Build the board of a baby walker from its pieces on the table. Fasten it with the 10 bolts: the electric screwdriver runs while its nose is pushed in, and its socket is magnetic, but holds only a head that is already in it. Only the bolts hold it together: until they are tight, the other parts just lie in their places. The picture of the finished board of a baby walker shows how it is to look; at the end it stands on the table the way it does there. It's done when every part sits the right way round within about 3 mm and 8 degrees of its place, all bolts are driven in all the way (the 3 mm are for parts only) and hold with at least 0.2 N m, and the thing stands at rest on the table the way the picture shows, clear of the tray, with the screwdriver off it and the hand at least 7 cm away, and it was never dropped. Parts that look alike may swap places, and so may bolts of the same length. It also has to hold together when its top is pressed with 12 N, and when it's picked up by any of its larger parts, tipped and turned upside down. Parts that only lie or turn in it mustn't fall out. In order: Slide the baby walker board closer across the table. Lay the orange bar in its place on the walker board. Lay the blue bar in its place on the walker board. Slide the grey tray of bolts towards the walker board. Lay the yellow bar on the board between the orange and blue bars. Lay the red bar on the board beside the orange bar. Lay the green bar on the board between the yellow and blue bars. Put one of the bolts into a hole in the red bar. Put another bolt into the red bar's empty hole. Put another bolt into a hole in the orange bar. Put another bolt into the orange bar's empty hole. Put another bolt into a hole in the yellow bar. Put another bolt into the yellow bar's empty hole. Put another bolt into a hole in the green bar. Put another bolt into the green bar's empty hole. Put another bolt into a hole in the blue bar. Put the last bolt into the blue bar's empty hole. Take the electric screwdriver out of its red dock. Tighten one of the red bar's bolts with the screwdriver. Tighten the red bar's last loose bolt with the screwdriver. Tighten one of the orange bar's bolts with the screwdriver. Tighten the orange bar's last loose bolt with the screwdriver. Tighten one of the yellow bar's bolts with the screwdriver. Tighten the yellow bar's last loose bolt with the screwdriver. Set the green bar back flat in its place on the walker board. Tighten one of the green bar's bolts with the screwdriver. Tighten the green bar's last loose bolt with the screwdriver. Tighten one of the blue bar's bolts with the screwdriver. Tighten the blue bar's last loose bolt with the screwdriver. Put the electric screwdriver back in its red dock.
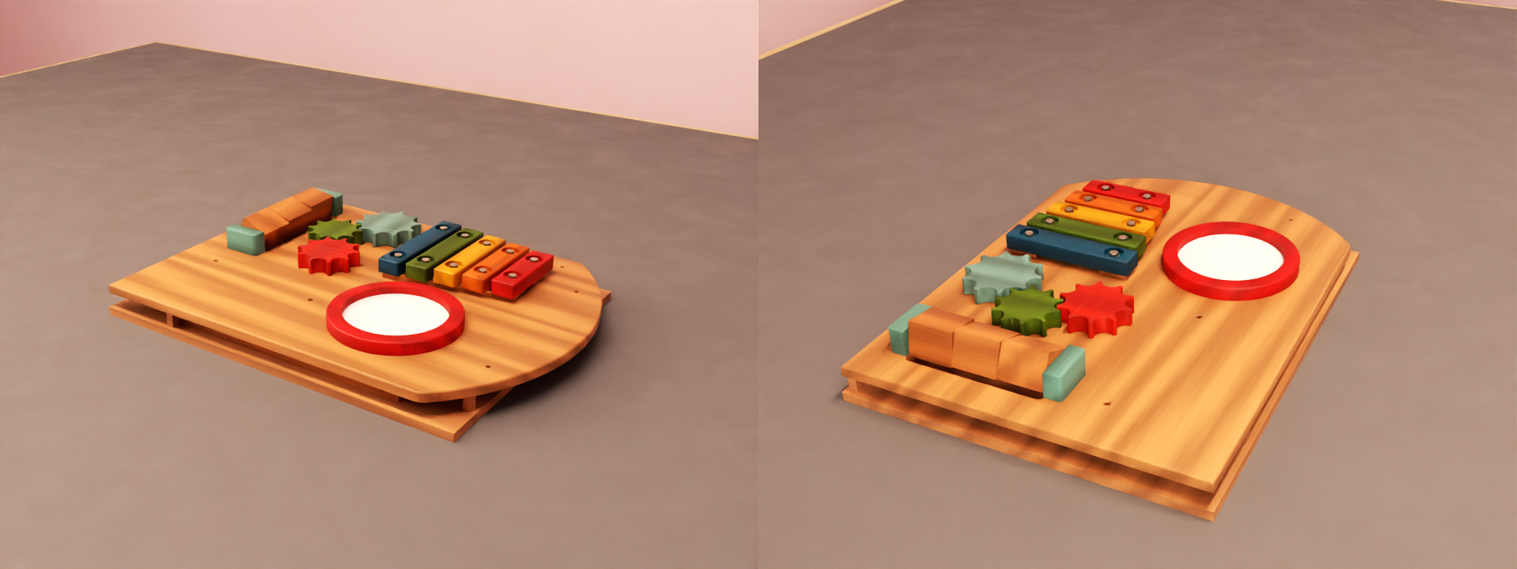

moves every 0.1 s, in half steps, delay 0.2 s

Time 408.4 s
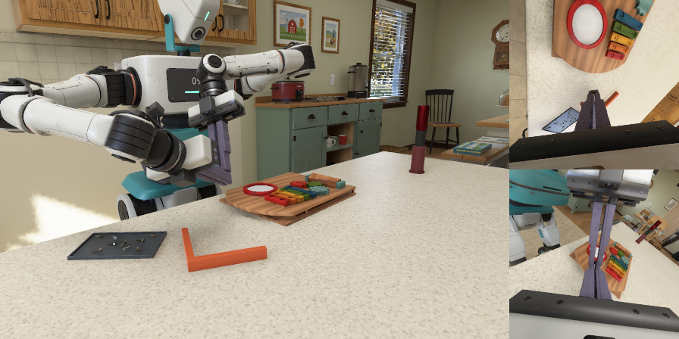C514 R483548422547547575588465467002e386506407 L481544421514583445588464468006e533481502

hold
hold
R498498496 L499494502
R493492486 L497484503
R481486470500502506500 L511482502502496507500
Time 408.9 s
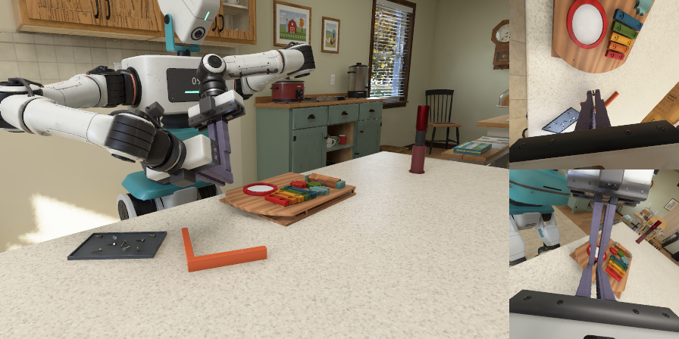C514 R483548422547547575588465467010e386506407 L481544421514583445588464468006e533480503

R464486453500504516500 L542498497504488517500
R451492447496510531500 L573514492506482524500
R443502456493518550500 L589522490509480526500
R438512464490526563500e486450501 L594522489509480526500
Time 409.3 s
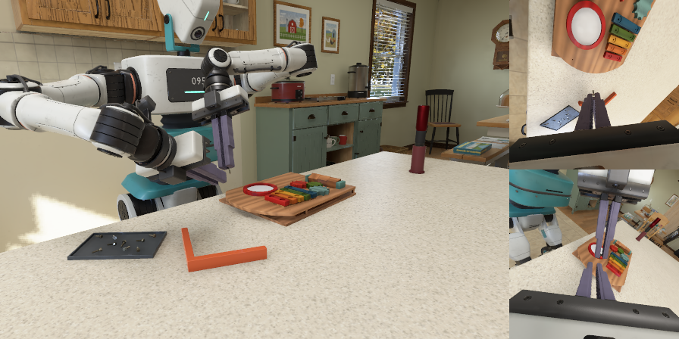C514 R476545412544554572590476464010e385502406 L490543421509585448593475475006e539483507

R438518470487530566500 L592522492509478526500e539534537
R440520471484532563500e489458504 L579526495507480522500
R441522470482536564500 L552538495505488515500
R443512468479538561500 L528534495503494508500
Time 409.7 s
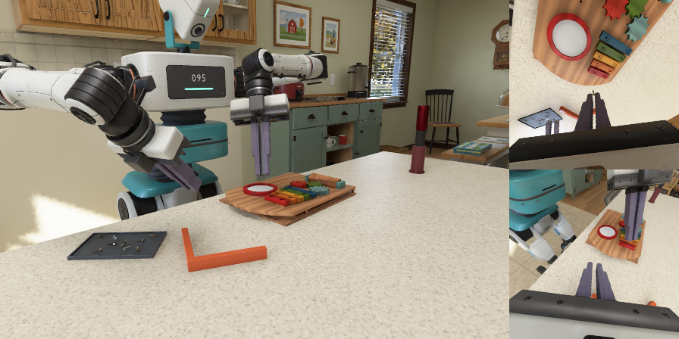C514 R464549406529574561584510447010e382493407 L507548420500589455599493487006e547491515

R440512471478540558500 L511530499
R438512470475542556500 L504520501
R437512469471544552500 L502508501
R437510466468546549500
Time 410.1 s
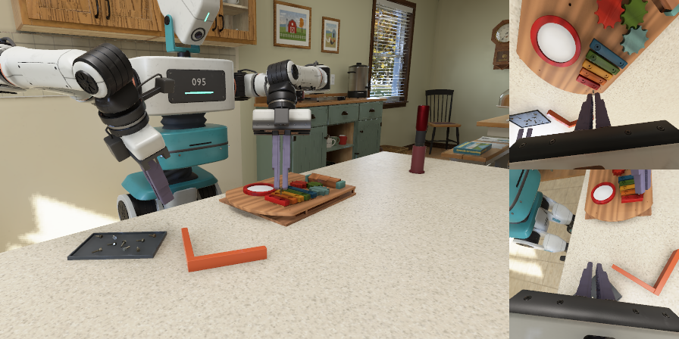C514 R449552398503592539549533419010e380486408 L513555419497590457600499491006e548495516

R440508466465546546500 L500500500
R444510467462544544500e507474504
R447514467461542538500
R456524472467536529500
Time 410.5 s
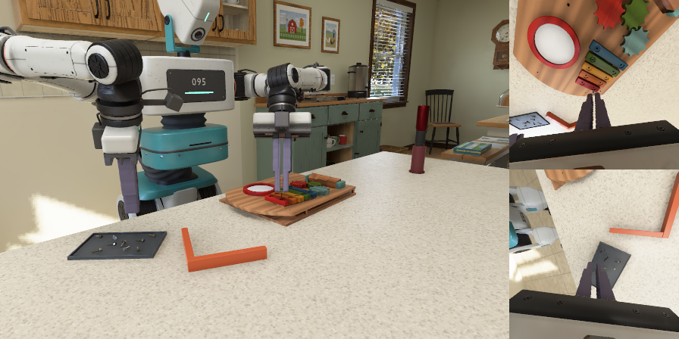C514 R437554392483597520513522403010e380481409 L513555419497590456600499491006e548495516

R469540484477524520500
R484544491487512512500
R493532496
R498516499
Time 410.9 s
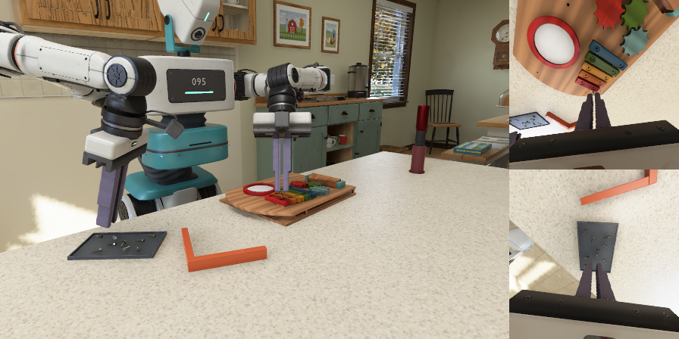C514 R428560387467594505488501401010e382481409 L513555419497590456600499491006e548495516

hold
R500502500500502500500
hold
R500500500500500500500
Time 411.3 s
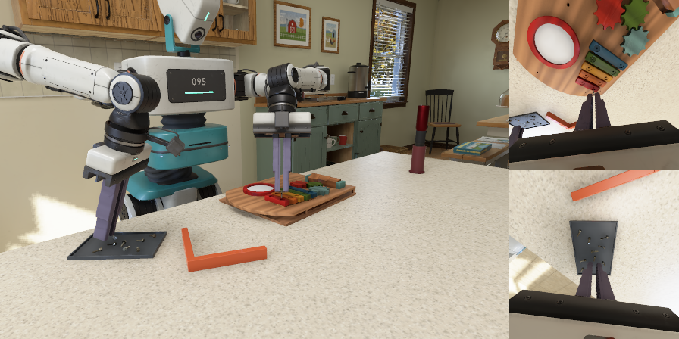C514 R428564387466594504487499401010e382482408 L513555419497590456600499491006e548495516

hold
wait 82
R500506500 L502504501
R503512500 L504508501
R503514500 L503508503
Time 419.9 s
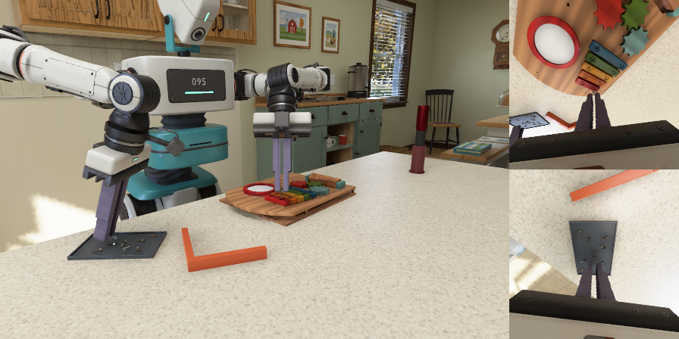C514 R428564387466594504486499401010e382482408 L513555419497590456600499491006e548495516

R500512500 L502506501
R499512502 L500504500
R500510500 L500504500
hold
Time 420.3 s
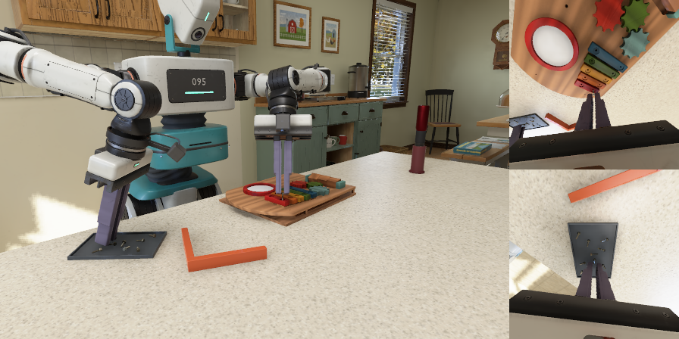C514 R428567387465594504486499401010e383483408 L513557419497590456600499491006e549496516

L500502500
R500500500
L500500503
L499500502
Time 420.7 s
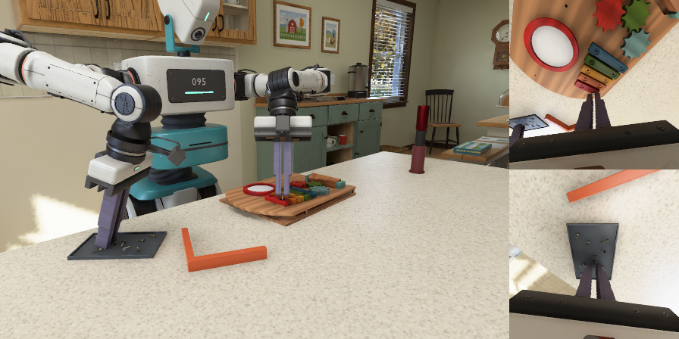C514 R428568387465594504486499401010e383484408 L513557420497590456600499491006e549496516

hold
hold
L500502500
hold
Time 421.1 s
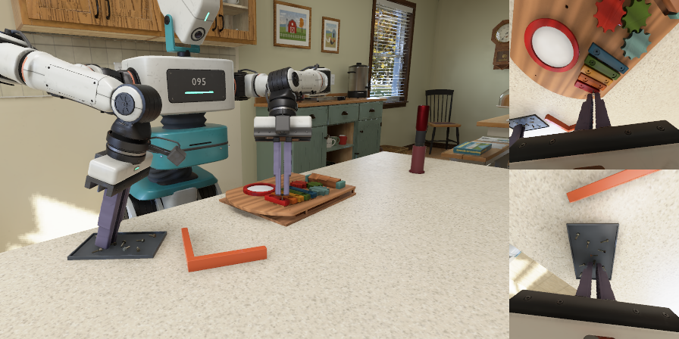C514 R428568387465594504486499401010e383484408 L513557420497590456600499491006e549496516

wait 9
L500502500
L498506499
R500500500500498500497 L498508499500500500504
hold
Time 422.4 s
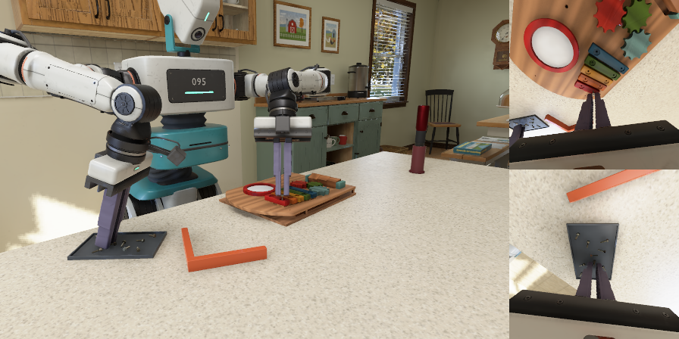C514 R428568387465594504486499401010e383484408 L513558420497590456600499491006e549496516

L500502500
hold
R500494500500502500497 L500494500
R501482498 L502482501
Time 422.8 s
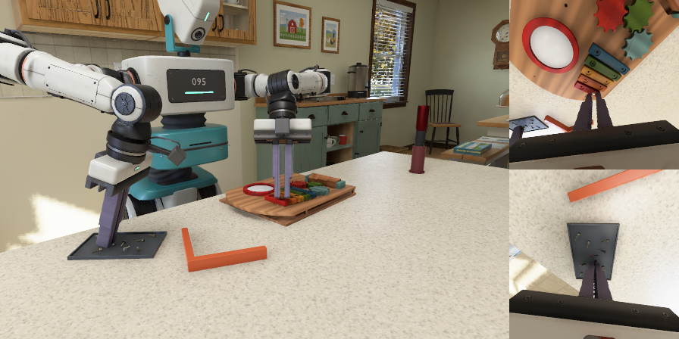C514 R428568387465594504487499401003e383484408 L513559419497590456600499491010e549496516

R507464501503496497500 L492464503500502497500
R515444508511488491500 L475446505497506492500
R527442515524478481500e489482506 L449442506493512486505
R543462524536464471504 L424458511492516479500
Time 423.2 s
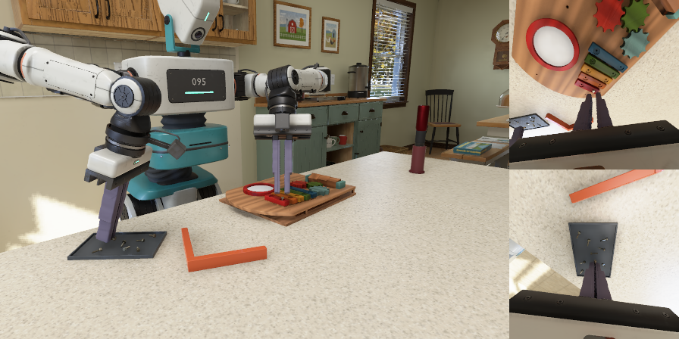C514 R430560387468595506491503400002e381481409 L511551420498590455599496489010e548492516

R557482529540454460500 L409472513491520474504
R560490531540452455500 L409474513492522472500
R562486533537452452500 L419472511494518476500
R565484533533454450500 L435478510495514482500
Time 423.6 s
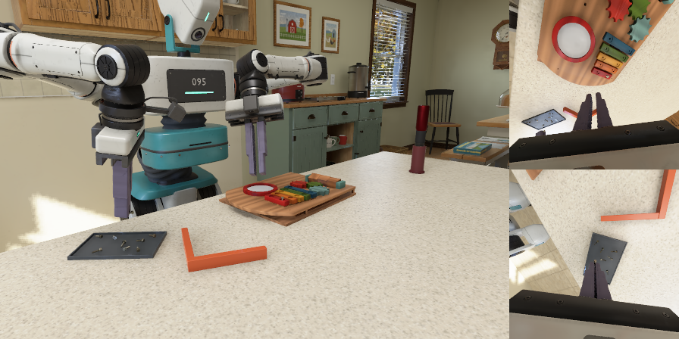C514 R439554392487596524521526406002e381483408 L495544422506586450595480478015e541484509

R565484533529454446500 L452484506496512486500
R562486533527456441500 L468490504498508490500
R559486530524458439500 L482494503498504493500
R560484526521462436500e508530497
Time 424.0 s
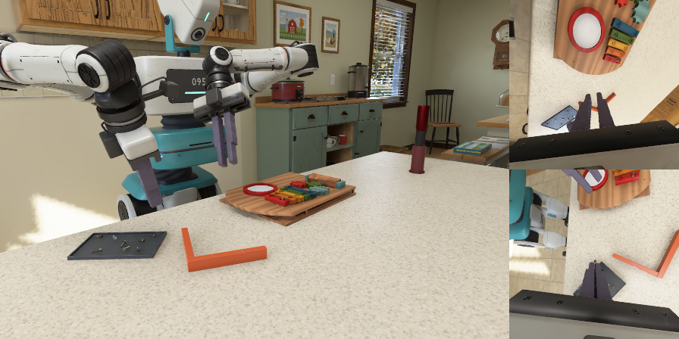C514 R454551399511588546563530428002e382489407 L482540424513583446589466469014e534479504

R561482527517464435500 Le500496500
R561478527514466432500 L500500500
R559482533511470433500
R561494546509476438500
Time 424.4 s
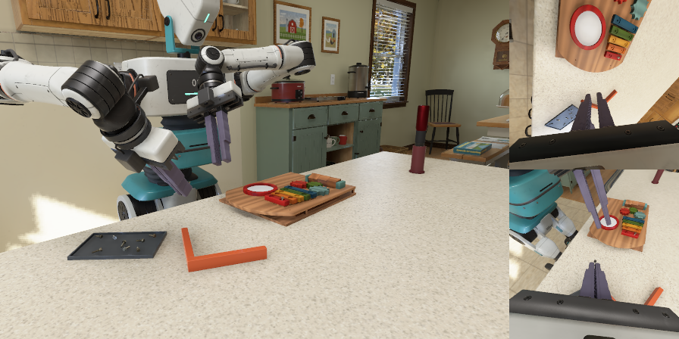C514 R467547406533569565589501454002e385496406 L481539424514582445588464469014e533477504

R557502553507484453500
R545512552504492474500
R531516543501498490500
R518512531
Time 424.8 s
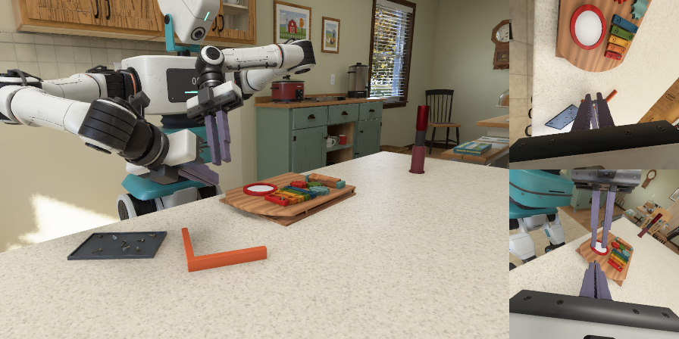C514 R480546416546548575588467467002e387504406 L480539424514582445588464468014e533478504

R508508518
hold
R502502501
hold
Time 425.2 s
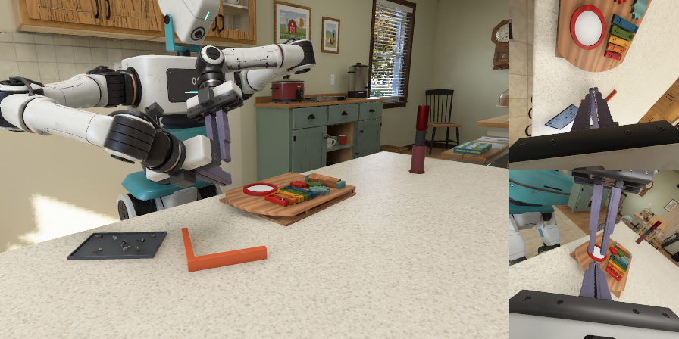C514 R483548422547547575588465467002e387505407 L480539424514582445588464468014e533478504

R500500500
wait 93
L501502498500500500503
L501508496
L504516493500500500497
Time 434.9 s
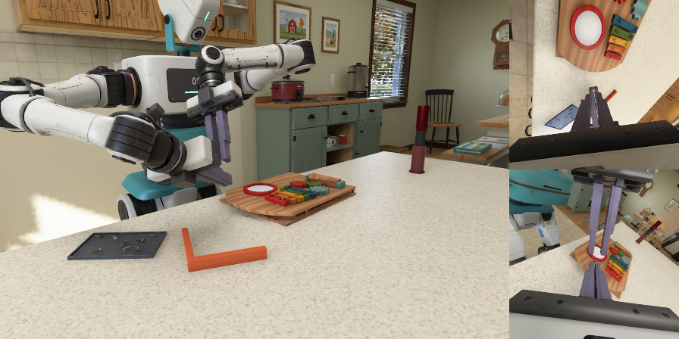C514 R483549422547547575588465467002e387505407 L480539424514582445588464468014e533478504

L504518493
L504516490
L502512491
L502510494
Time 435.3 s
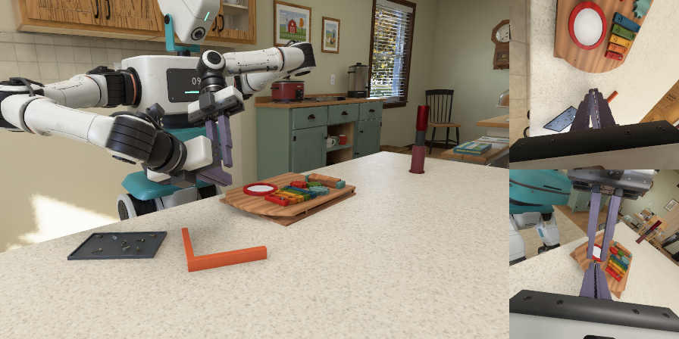C514 R483549422547547575588465467002e387505407 L481543422514582445588464468016e533480503

hold
hold
L500500500500500500497
hold
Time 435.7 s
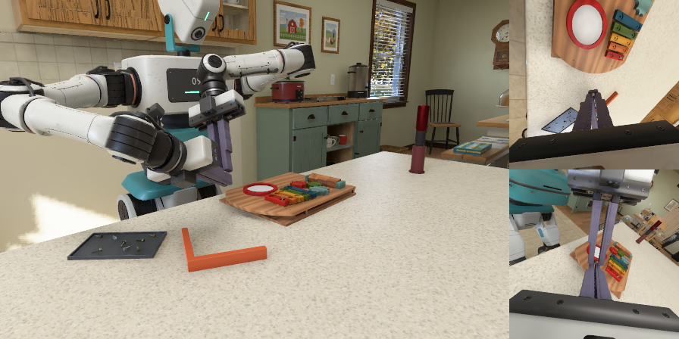C514 R483548421547547575588465467002e387505407 L481544422514582445588464468007e533480503

L501500498500500500497
hold
hold
hold
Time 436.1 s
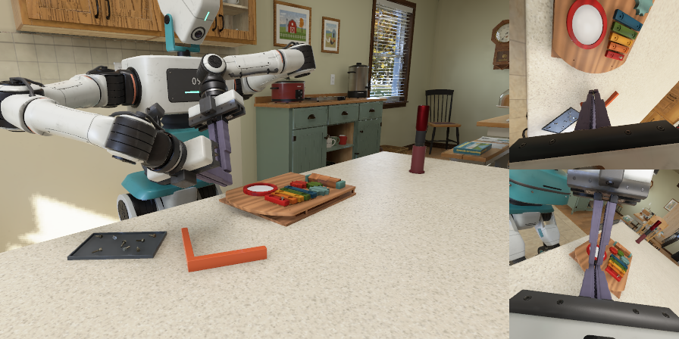C514 R483549421547547575588465467002e387505407 L481544422513583445588465468006e533481503

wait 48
R499500502500500500514
R499500502500500500508
hold
hold
hold
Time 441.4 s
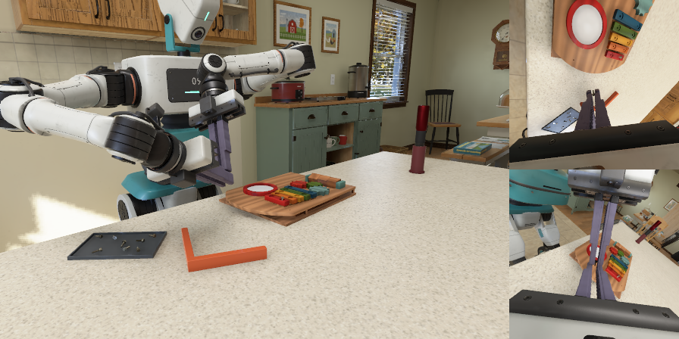C514 R483549422547547575588465467016e386505407 L482544421514582445588464468006e533480503

hold
R500498497 L499500502
R494494489 L496490502
R486488477502500501500 L499482504500498503500
R470484461504506514500 L522490508504492511500
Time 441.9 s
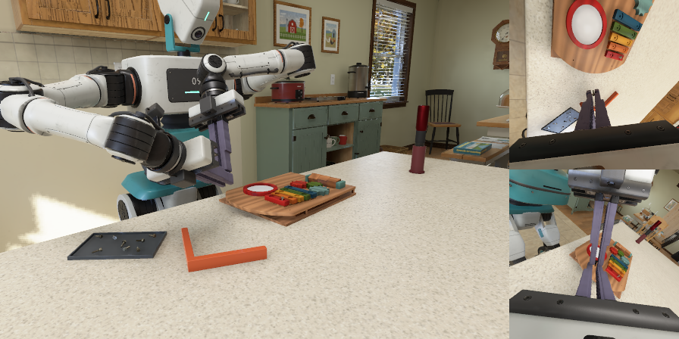C514 R483548421547547575588465467010e386505407 L481543422514582445588464468006e533480503

R460484449508512528500 L552502511506486521500
R455492458511522545500 L573514511508480528500
R457502476515530559500 L583522511511476530500
R459508486516534564500 L581526510510478528500
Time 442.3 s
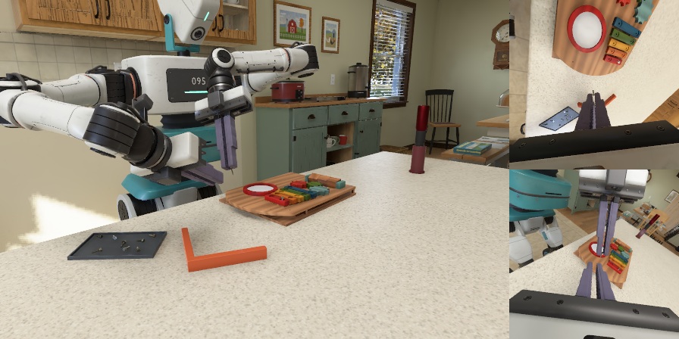C514 R475545411544552573589485457010e385502406 L491543424507586449595478477006e541483509

R461508484516536564500e490468502 L573528508509480524500
R459510483513538564500 L550534507507486517500e524530527
R458512484511540563500e490472502 L527540505505492510500
R459512486510542562500 L511536502
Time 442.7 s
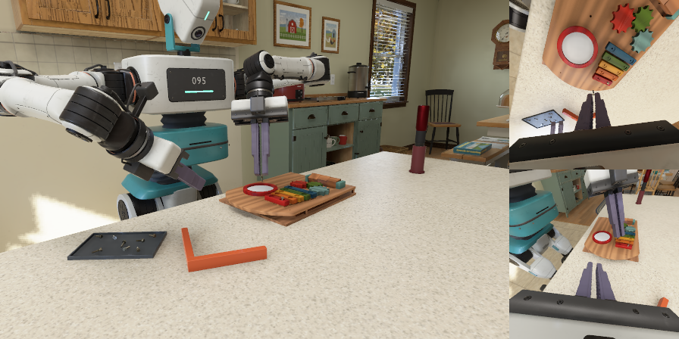C514 R466547408535564569570531435010e382496407 L506549426498590456599497490006e550489518

R459506486508544560500 L504518498500498500500
R457510489505546561500 L500510500
R457510486504548559500
R458510487504550556500
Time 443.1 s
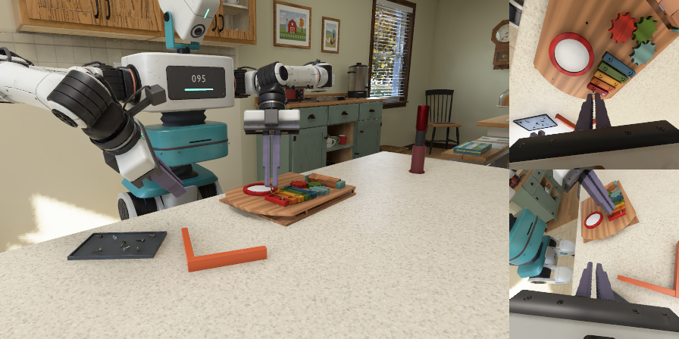C514 R457549405527572564530557423010e379491408 L508555426497590457600499492006e550492518

R458510490504550556500
R458508487501550557500e495476506
R458506487499552555500
R458506487496554553500 L500500500
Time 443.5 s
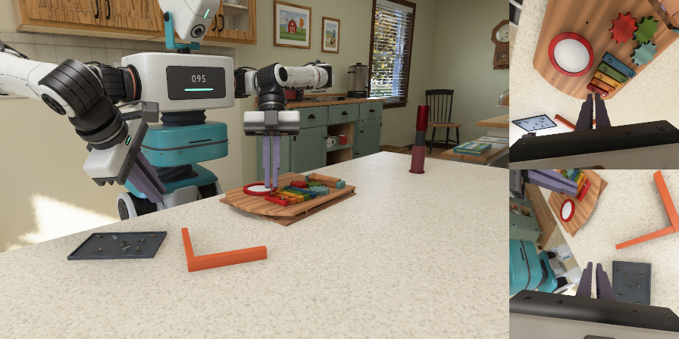C514 R446552402515581556467558425010e376486409 L508555426498590457600499492006e550493518

R458508487494556553500
R458510487492556552500
R458510487492556549500
R461510487490556545500
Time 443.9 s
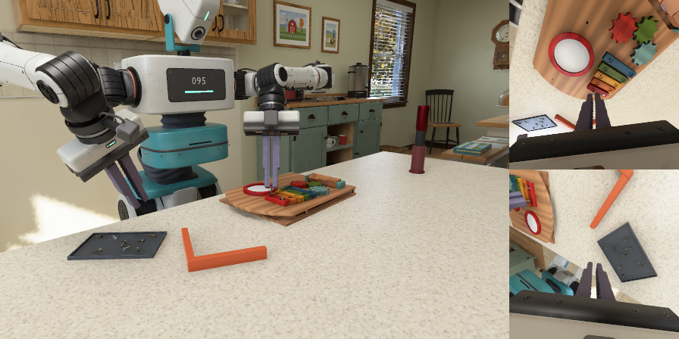C514 R437553400504587549421533448010e374483410 L508555426498590457600499492006e550493518

R465514488489552540500
R473530492491538532500e494508500
R480544496494524519500
R489540501498510509500
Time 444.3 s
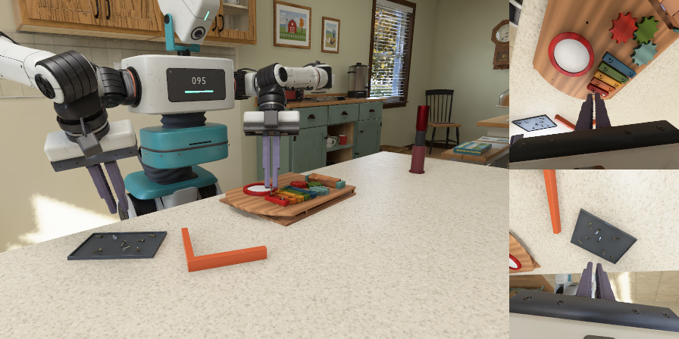C514 R430556397496590543403506478010e372482411 L507555426497590457600499492006e550493518

R497524503e498518499
R502510501500500500500
hold
hold
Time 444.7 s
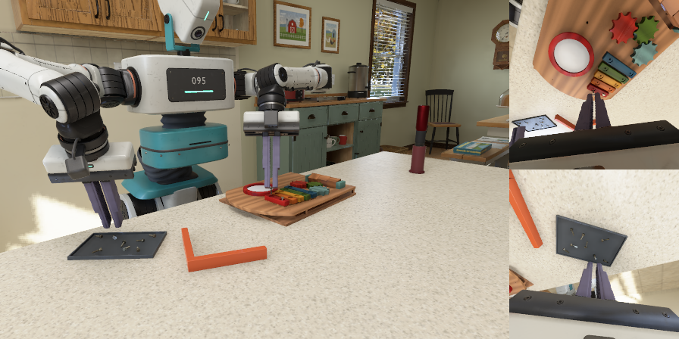C514 R428563398493590543401499485010e372486410 L508555426497590457600499492006e550494518

hold
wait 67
R500502500
R500506500 L500504500
R500512500 L500506500
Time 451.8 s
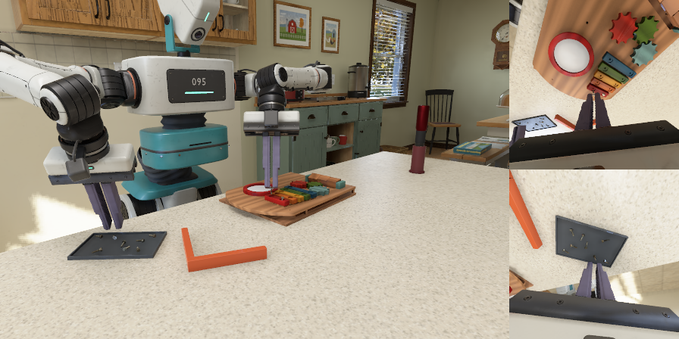C514 R428563398493590542401499485010e372486410 L508555426498590457600499492006e550494518

R498516499 L500508500
R498516499 L503506500
R500514500 L502504501
R501512498
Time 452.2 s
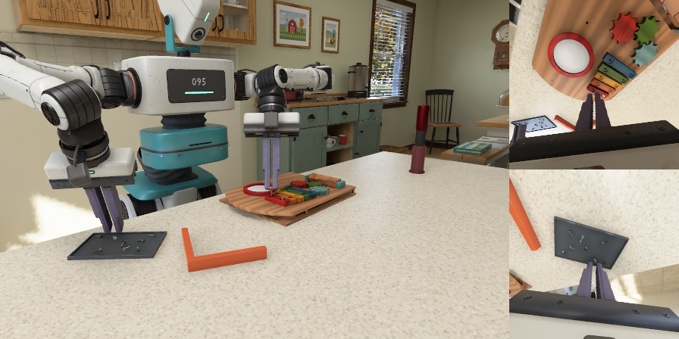C514 R428566397493590542401499485010e372487410 L508556426497590457600499492006e550494518

L500502500
hold
L500502500
hold
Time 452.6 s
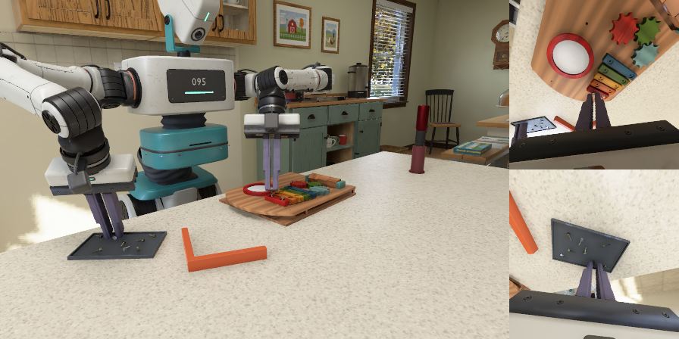C514 R428567397493590543401499485010e373487410 L508557426498590457600499492006e550494519

hold
L500502500
hold
L500504500
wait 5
R500502500
hold
hold
L500502497
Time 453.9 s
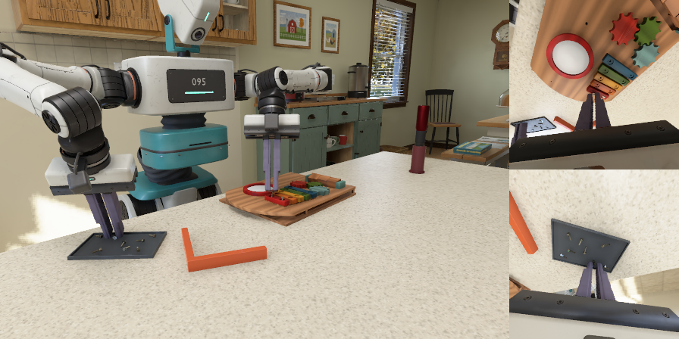C514 R428567397493590542401499485010e372487410 L508557426498590456600499492006e550495519

hold
hold
hold
L498502499
hold
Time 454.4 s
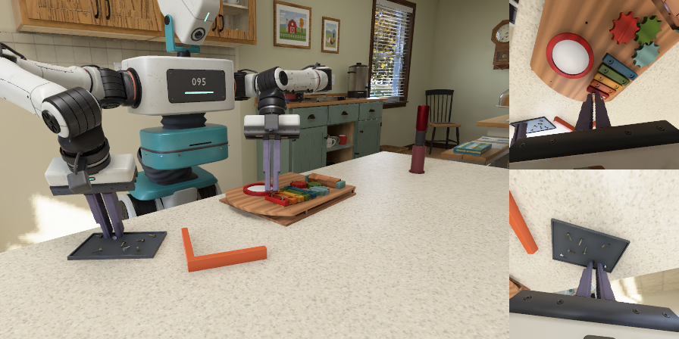C514 R428567397493590542401499485010e372487410 L508557426498590457600499492006e550495518

hold
hold
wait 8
L500504500
R500502500500500500497 L500508500500500500504
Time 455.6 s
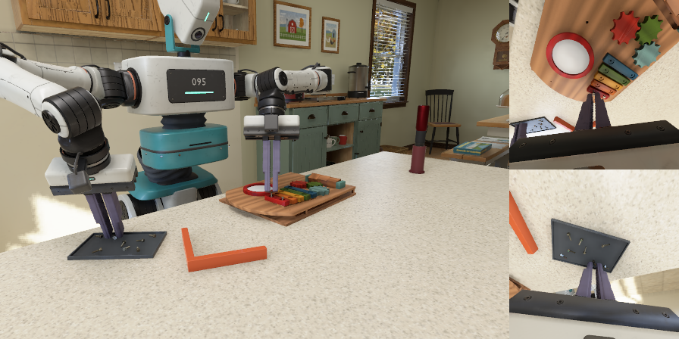C514 R428567397493590542401499485010e372487410 L508557426498590457600499492006e550495518

hold
hold
hold
R500502500500500500497
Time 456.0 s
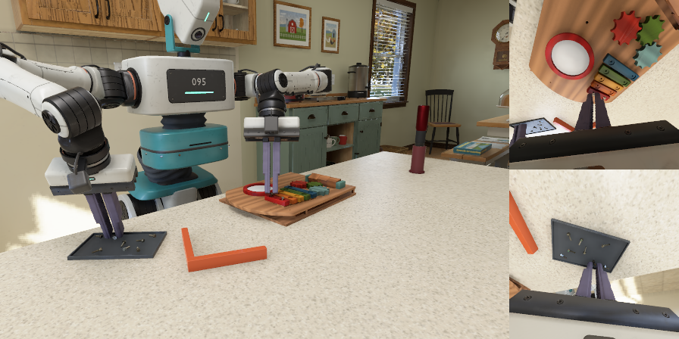C514 R428567397493590542401499485003e372487410 L508558426498590457600499492010e550495518

hold
hold
R500492500 L500490500
R502478501 L499478502
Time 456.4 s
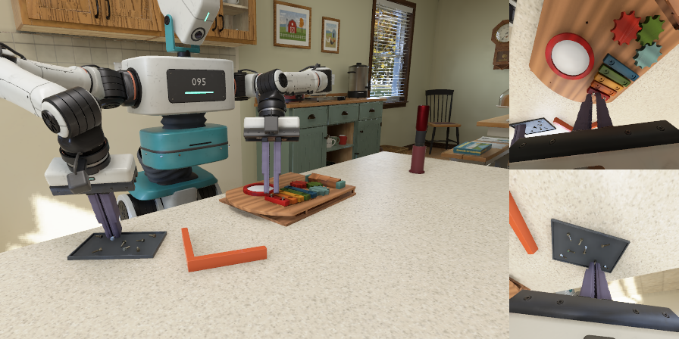C514 R428567397493590542401499485002e372487410 L508558426498590457600499492010e550495518

R506452502502494494504 L490458499497504497500
R511436502503484487500 L477442496497508492505
R523450504508466475500 L449448495493514483500
R535474509512452462500 L423464497490520475504
